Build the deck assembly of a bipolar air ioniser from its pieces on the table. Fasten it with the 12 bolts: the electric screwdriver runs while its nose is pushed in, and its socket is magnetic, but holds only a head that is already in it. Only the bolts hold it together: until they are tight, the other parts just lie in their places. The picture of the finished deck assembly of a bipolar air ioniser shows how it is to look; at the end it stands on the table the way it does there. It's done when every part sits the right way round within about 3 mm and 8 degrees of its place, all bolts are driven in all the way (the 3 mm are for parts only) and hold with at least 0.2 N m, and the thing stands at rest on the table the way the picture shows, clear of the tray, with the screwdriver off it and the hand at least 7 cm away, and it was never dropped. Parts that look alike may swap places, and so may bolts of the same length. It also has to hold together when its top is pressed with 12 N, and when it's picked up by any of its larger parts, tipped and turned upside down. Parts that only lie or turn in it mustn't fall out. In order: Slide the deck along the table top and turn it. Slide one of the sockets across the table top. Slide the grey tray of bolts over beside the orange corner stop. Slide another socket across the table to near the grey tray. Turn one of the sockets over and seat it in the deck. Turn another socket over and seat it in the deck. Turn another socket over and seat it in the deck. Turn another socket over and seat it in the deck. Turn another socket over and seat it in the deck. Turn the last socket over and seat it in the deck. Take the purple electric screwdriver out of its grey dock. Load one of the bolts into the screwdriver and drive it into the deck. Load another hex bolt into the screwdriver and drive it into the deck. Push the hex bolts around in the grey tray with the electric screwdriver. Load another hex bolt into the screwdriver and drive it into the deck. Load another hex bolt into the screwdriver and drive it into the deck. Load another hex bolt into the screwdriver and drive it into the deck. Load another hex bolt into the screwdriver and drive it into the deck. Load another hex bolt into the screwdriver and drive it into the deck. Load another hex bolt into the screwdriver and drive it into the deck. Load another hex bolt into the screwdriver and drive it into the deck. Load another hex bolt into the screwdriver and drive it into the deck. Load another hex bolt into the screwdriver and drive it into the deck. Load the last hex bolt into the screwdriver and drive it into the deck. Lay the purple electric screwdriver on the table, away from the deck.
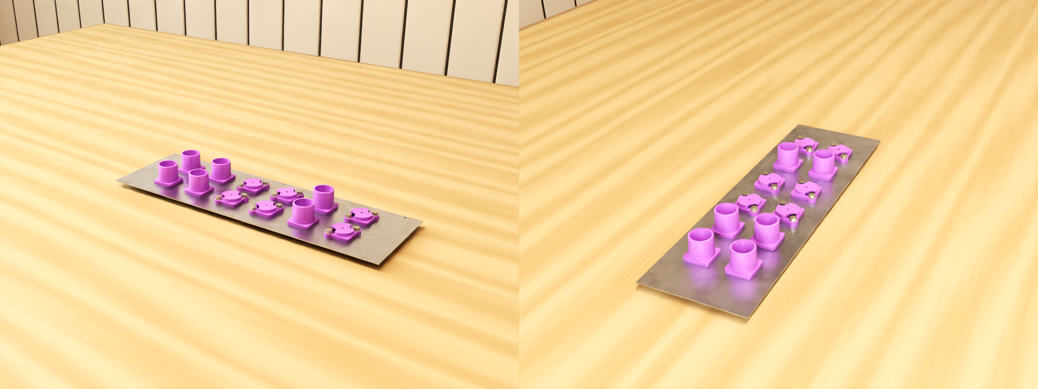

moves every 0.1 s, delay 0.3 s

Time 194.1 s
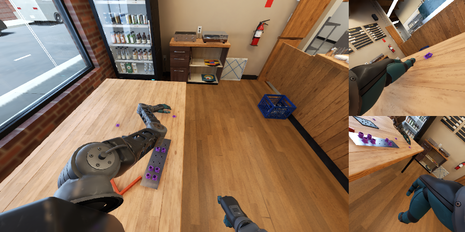C545 R553663270504600500490500600033t515514624i515580625m507543574r490540566e573591160 L475682438530592523427538444020t569412587i530381616m505374624r480381617e478622340 E570545

L469501476e496507495
L469501477
L469501477m500501501
L469501477
L469500476500501500500e491507498
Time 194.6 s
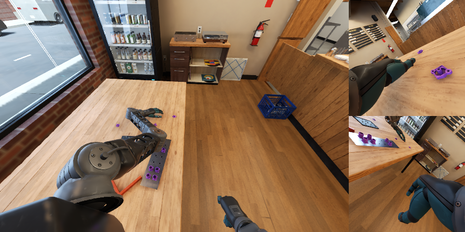C545 R553663270504600500490500600033t515514624i515580625m507543574r490540566e573591160 L458682425530593523426538444020t569412587i530381616m506374623r480381617e477627336 E570545

L469500476
L469500477m499502501
L469500478
L469500478e486505499
L468500477
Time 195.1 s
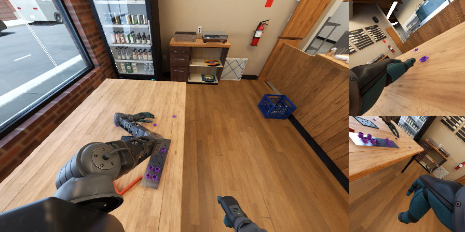C545 R553663270504600500490500600033t515514624i515580625m507543574r490540566e573591160 L441682413530593523426538445020t569412587i530381616m506373623r480381617e472631334 E570545

L469501477
L469501476e478515487
L469501476m501500500e474520479
L469501475499499500500e472519477
L469501476e472516478
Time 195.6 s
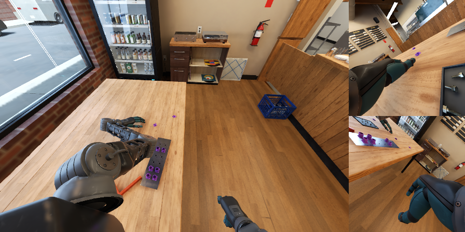C545 R553663270504600500490500600033t515514624i515580625m507543574r490540566e573591160 L424682400530593523426538445020t569412587i530381616m505374623r480381617e462636331 E570545

L474501481e475513480
L481500486e479510483
L492494493e488507487
L502487501e495505491
L506481505e497504493
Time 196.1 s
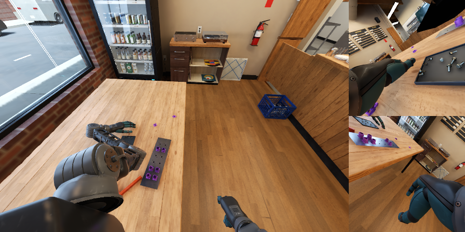C545 R553663270504600500490500600033t515514624i515580625m507543574r490540566e573591160 L409682389530593522426537444020t569412587i530381616m506373623r480381617e449644320 E570545

L506478505e497503493
L504485502
hold
hold
L500500501
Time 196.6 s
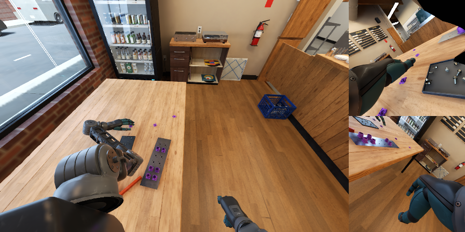C545 R553663270504600500490500600033t515514624i515580625m507543574r490540566e573591160 L411674390530593522426537444020t569412587i530381616m506374623r480381617e447646316 E570545

hold
hold
hold
hold
hold
hold
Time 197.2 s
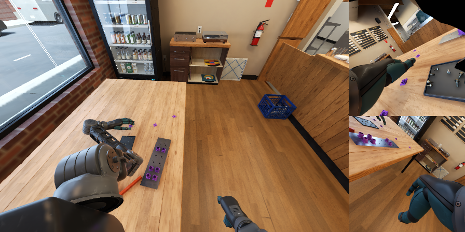C545 R553663270504600500490500600033t515514624i515580625m507543574r490540566e573591160 L411674390530593522426537444020t569412587i530381616m506374623r480381617e447646316 E570545

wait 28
Lt502504503i499501501m499502501
Lt505526517i494504504m499526505r501511504
Lt491559533i490508506m499562494r505547502
Lt457583533i490511506m500573463r508570477
Lt445571518i492510504m501548451r508560449
Lt456544504i494506502m501518465r503529454
Lt472537497m501504487
Lt474539492i499501500m501501493r501501493
